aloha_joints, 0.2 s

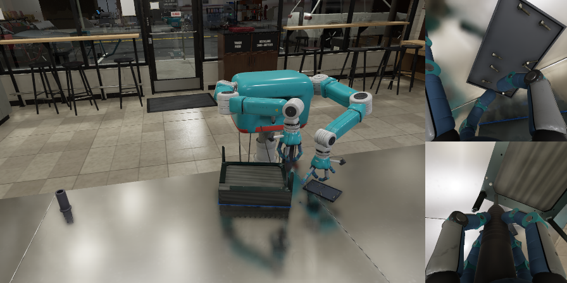R joints 95 32 -72 64 95 -94 -90, 561 -103 218, 1 2 -100, -79 61 0, 25, tips 0 -19 122, 19 0 122, 0 20 122, -19 0 122. L joints 87 30 -90 80 -88 72 84, 496 83 47, 0 0 -100, 96 30 0, 7, tips 0 10 111, 96 0 109, 0 -10 111, -96 0 108. Torso joints 391. Base. Camera 1484 -544 793, -89 12 -45, 15 99 -3
[1.518, 0.528, -1.572, 1.394, -1.540, 1.258, 1.460, 0.06, 0.000, 0.010, 0.111, 0.096, 0.000, 0.109, 0.000, -0.010, 0.111, -0.096, 0.000, 0.108, 1.663, 0.556, -1.256, 1.119, 1.665, -1.635, -1.579, 0.20, 0.000, -0.019, 0.122, 0.019, 0.000, 0.122, 0.000, 0.020, 0.122, -0.019, 0.000, 0.122, 0.391, 0.000, 0.000, 0.000]

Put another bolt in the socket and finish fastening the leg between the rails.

[1.516, 0.525, -1.573, 1.387, -1.540, 1.257, 1.456, 0.06, 0.000, 0.011, 0.111, 0.097, 0.000, 0.109, 0.000, -0.010, 0.111, -0.097, 0.000, 0.108, 1.652, 0.551, -1.261, 1.115, 1.663, -1.627, -1.581, 0.08, -0.001, 0.006, 0.106, -0.014, -0.002, 0.099, -0.003, -0.015, 0.097, 0.015, -0.002, 0.097, 0.390, 0.000, 0.000, 0.000]
